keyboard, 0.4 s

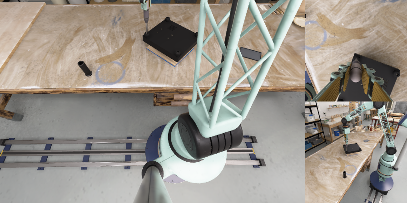R -37 356 756, -2 100 -1, 49 2 87, 30. Base. Head -26 65. Camera 653, 0 91 42, 100 0 0

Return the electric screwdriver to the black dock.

> x30
